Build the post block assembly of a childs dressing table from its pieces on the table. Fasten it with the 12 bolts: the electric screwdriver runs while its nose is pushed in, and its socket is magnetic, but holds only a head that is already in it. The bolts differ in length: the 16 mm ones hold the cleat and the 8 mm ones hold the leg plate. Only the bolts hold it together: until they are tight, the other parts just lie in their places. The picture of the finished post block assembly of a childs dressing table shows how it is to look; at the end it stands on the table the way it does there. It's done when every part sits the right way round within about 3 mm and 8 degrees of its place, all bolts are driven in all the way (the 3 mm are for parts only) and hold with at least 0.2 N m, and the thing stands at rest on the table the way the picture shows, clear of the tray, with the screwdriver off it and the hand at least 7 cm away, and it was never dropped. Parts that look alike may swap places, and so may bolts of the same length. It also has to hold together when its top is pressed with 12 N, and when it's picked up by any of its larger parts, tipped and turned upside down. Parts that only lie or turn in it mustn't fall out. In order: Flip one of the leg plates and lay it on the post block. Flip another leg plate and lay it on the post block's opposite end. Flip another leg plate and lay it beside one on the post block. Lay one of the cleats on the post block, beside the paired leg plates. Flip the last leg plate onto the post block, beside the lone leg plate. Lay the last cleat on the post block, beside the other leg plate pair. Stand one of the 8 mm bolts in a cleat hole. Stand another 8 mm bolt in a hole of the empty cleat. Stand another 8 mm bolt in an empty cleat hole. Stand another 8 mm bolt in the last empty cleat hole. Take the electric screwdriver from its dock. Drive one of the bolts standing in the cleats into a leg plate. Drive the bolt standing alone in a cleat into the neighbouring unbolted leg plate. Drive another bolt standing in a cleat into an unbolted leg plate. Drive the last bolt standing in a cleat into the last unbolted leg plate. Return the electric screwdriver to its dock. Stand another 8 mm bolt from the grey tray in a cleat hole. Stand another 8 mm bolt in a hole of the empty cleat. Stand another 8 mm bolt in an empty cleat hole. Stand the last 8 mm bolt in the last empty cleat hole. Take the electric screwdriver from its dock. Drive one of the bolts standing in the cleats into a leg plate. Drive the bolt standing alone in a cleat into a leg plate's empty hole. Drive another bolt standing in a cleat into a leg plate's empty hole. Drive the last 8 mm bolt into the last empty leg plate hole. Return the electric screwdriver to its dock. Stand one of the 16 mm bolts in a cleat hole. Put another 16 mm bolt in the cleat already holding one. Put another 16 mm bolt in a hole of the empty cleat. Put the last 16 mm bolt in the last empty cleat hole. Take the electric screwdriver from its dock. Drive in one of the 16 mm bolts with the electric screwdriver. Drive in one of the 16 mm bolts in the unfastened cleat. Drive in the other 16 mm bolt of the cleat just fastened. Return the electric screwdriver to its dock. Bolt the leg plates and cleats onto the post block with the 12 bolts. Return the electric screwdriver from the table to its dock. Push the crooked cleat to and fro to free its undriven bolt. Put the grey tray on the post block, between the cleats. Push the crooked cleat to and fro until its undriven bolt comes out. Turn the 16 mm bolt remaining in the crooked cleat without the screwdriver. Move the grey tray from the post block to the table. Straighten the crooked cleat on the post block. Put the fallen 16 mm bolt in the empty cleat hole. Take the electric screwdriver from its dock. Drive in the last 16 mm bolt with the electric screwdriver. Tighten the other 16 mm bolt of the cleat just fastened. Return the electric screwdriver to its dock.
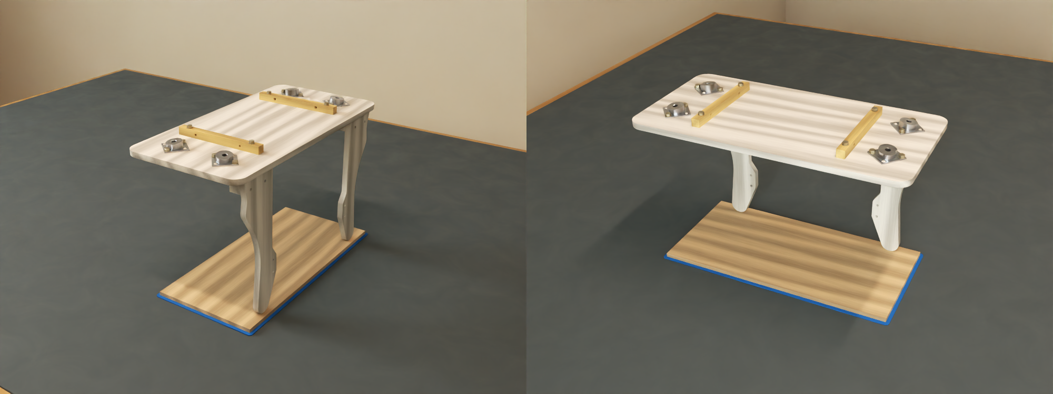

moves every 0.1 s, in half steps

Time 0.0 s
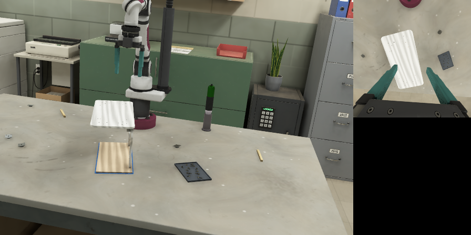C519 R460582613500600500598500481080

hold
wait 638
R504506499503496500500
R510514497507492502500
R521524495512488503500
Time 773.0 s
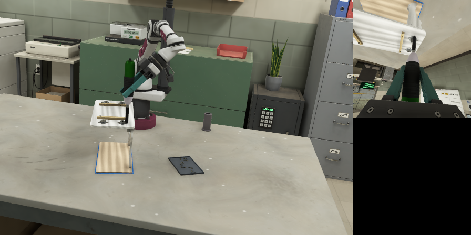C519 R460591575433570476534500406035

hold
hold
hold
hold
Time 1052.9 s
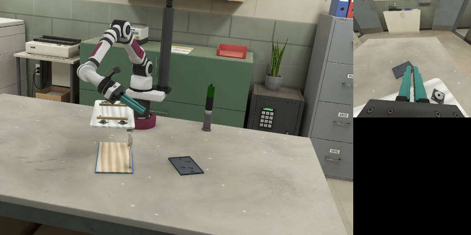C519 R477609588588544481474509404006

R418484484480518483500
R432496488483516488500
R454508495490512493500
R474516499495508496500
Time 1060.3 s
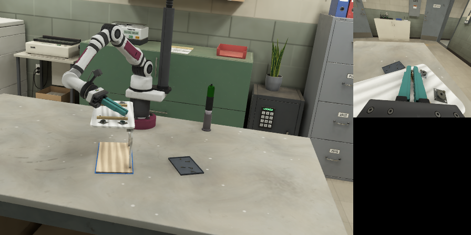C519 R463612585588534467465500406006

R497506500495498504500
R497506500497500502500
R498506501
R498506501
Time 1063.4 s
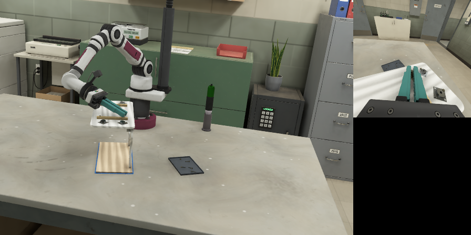C519 R462613585588534467465497406006

R503502500
hold
hold
hold
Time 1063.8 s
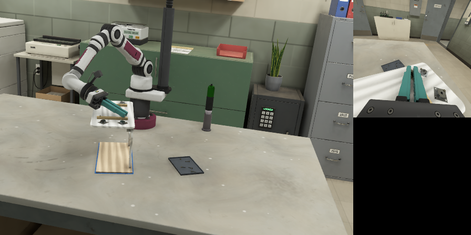C519 R463613585588534467465497406006

hold
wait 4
R500500500500500500514
R500500500500500500507
hold
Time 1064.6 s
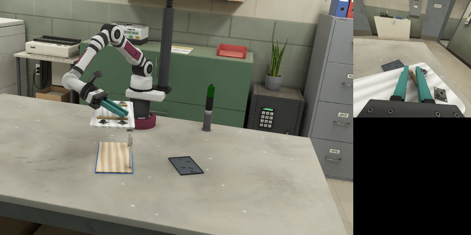C519 R463613585588534467465497406020

hold
hold
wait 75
R497494500
R496488501
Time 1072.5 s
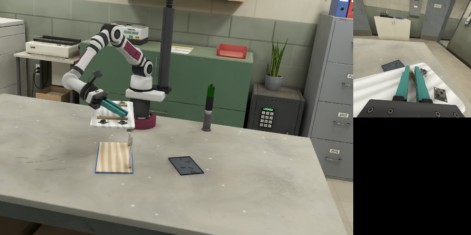C519 R463613585588534467465497406013

R492478503498500501500
R492470506498498501500
R497468510495494504500
R504474512492490509500
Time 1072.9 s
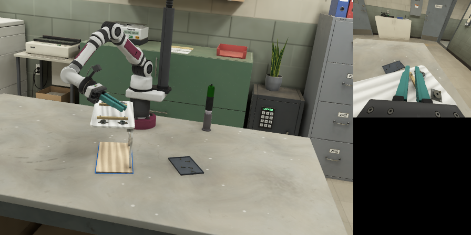C519 R461607587588535467467495406013

R514486512487486512500
R522498513482482516500
R529506516479478518500
R532510516477476519500
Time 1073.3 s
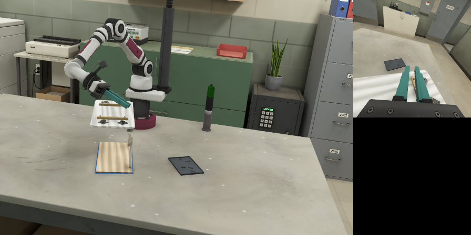C519 R465606590587541473480480404013

R531510515479476518500
R529510516478476517500
R529510516478474517500
R529510516478474517500
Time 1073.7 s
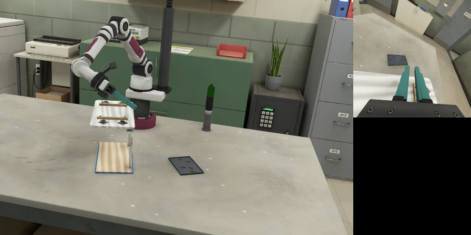C519 R471608592586547480498465407013

R528510517478474517500
R525510517476474515500
R524508515478474514500
R524510515478474514500
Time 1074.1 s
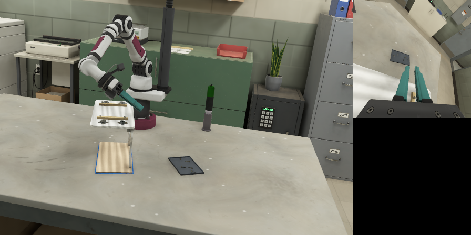C519 R477610596583555488522449417013

R524510515478472514500
R522510513478472514500
R520510513480472513500
R518512514480472513500
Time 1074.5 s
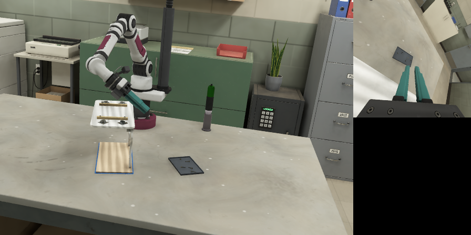C519 R481612599579561494540440431013

R519512516478472511500
R519510516478472511500
R516510515478470511500
R515510514478470511503
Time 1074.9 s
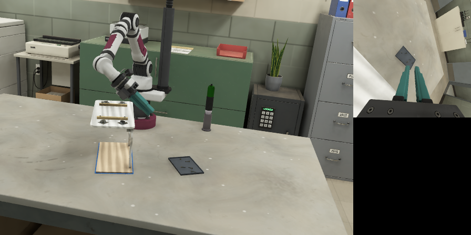C519 R485615603574567501560434454013

R515510514480470510500
R515510514480470510500
R517512512480470510500
R516512511482470509500
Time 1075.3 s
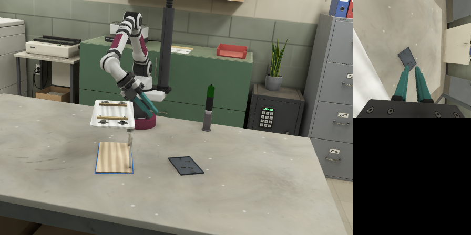C519 R489617605569573506572434479016

R513512510482470509500
R511512512480470507500
R511512512480468507500
R512512509480468507500
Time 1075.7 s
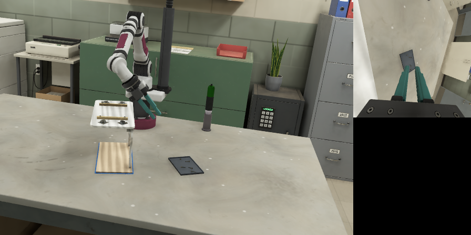C519 R491620608563577510577437505016

R510512507482468509500
R512512509483468508500
R510514507482468506500
R510514507482468506500
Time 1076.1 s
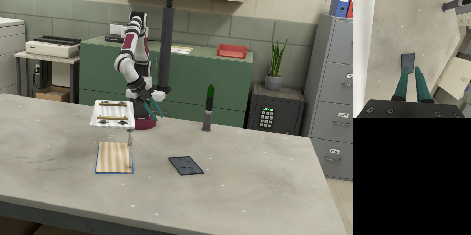C519 R493623609556582513576443531016

R509514506484468505500
R509514506484466505500
R510514507484466505500
R510514507484466505500
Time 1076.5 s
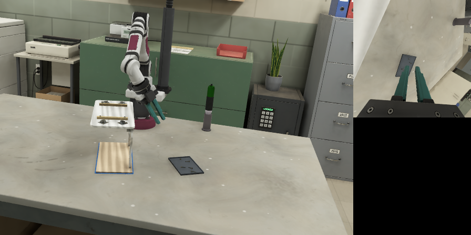C519 R495626611550585516567450555016

R508514507485466506500
R509514506486468505500
R509514506485468504500
R508514504485466504500
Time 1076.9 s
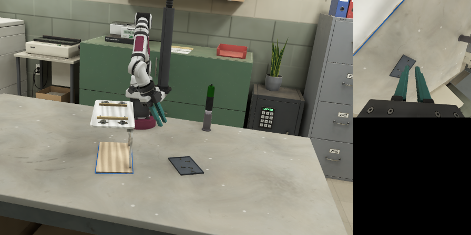C519 R497628612543588518554458573016

R510514503485464504500
R508516501485464504500
R510516503487466502500
R510516503488466504500
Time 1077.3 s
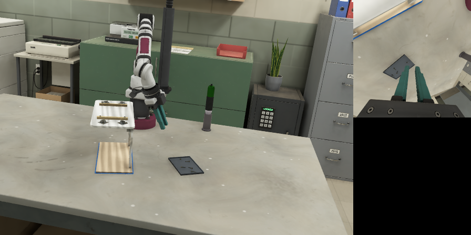C519 R499632612536591519531469590016

R510518500488464504500
R510518500487464502500
R511516502487466502500
R511516502488466504500
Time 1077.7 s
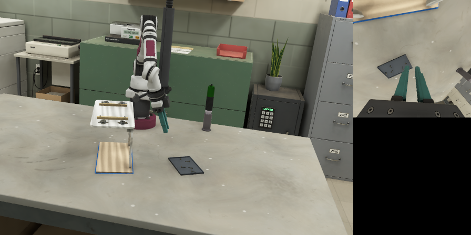C519 R501636612529594519507478597016

R510516500490464503500
R509516498490464503500
R512516499490464503500
R512518499491464502500
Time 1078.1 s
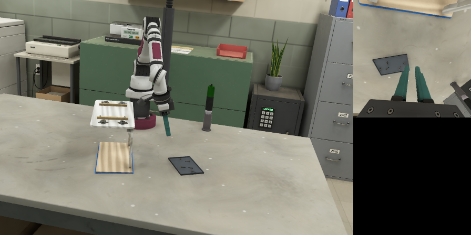C519 R503639612522596519482485597016

R510518497490464500500
R510516497490464500500
R510516497491464502500
R512516496490464503500
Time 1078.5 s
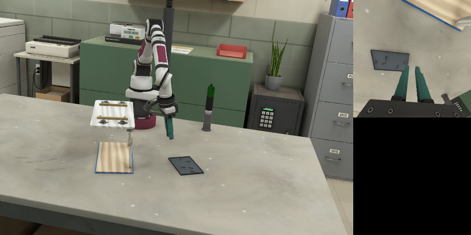C519 R506643612516597518457491590016

R514516495491464502500
R515516496491464502500
R515518496491464502500
R515518496491464502500
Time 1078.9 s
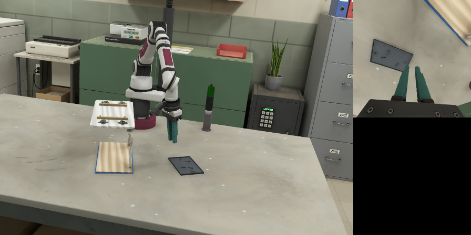C519 R509646611511598515434495575016

R512518496491464502500
R514518495493464500500
R515516494493464500500
R515516494493464500500
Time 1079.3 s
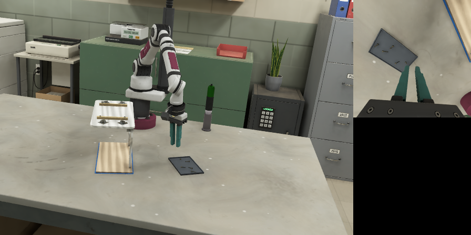C519 R512650610506599512417498555016

R516518495494464502500
R518518494494464502500
R518520494491466502500
R516522495493468500500
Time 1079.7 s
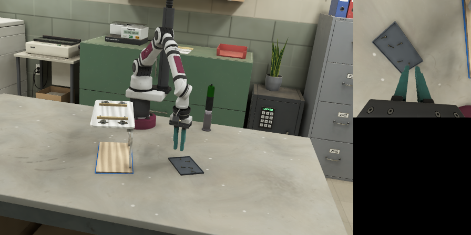C519 R515653609502600510406499535016

R512522496496476501500
R509522498498484501500
R506520501498492501500
R503516500
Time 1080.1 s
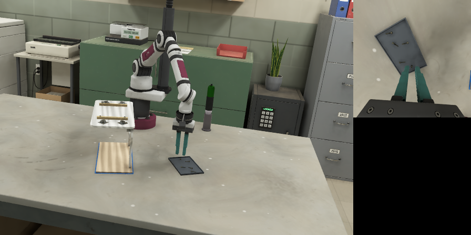C519 R517658609500600507402498519016

R500510500499500498500
hold
hold
hold
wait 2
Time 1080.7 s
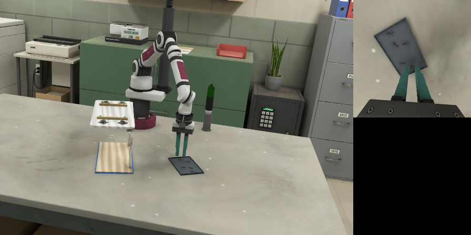C519 R518660608500600507402499519016

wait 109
R500500500500500500495
R500504500
R499510498
R499518498500502500500
R500520500500504500500
